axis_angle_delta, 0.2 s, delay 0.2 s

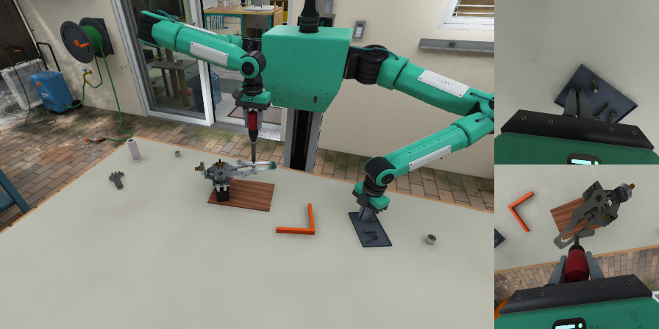R 402 -100 1054, 0 0 -100, 0 -100 0, 37. L 435 334 775, 0 -1 -100, 67 75 0, 5. Base. Camera 1177 195 1510, -73 -31 -61, -37 93 -3

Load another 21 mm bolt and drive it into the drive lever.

right position: 0.0 0.1 -0.8; gripper: 0.0
left position: 0.0 0.0 0.0; gripper: 0.0
base: 0.0 0.0 0.0
